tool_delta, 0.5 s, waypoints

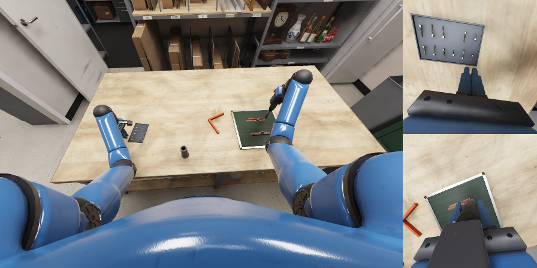R 442 584 580, 4 94 34, 99 0 -11, 37. L -478 725 424, -1 100 0, -14 0 -99, 5. Base. Camera 773, 0 86 52, 100 0 0

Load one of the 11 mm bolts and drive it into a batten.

R496499505500500500490 L512501515499490495502 B500500500
